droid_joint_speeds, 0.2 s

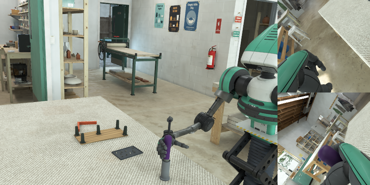R joints 37 7 -20 68 115 -38 -6, 635 25 179, -1 99 12, 100 0 9, 96, tips 15 -12 123, 21 105 124, 4 106 125, -13 107 122, -28 104 102. L joints 99 108 -73 129 87 -69 23, 398 400 280, 0 1 -100, -100 0 0, 20, tips 15 -23 125, 15 -71 126, 6 -44 74, -10 -40 66, -21 -39 60. Torso joints 228. Base. Camera 1288 831 686, -48 -84 -25, -88 48 5

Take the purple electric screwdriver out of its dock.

[0.01, -0.03, -0.01, -0.02, -0.01, 0.01, -0.01, 0.00, 0.000, 0.000, 0.000, 0.000, 0.000, 0.000, 0.000, 0.000, 0.000, 0.000, 0.000, 0.000, 0.000, 0.000, 0.000, 0.00, 0.00, 0.00, 0.00, 0.00, 0.00, 0.00, 0.80, 0.000, 0.000, 0.000, 0.000, 0.000, 0.000, 0.000, 0.000, 0.000, 0.000, 0.000, 0.000, 0.000, 0.000, 0.000, 0.000, 0.000, 0.000, 0.00]
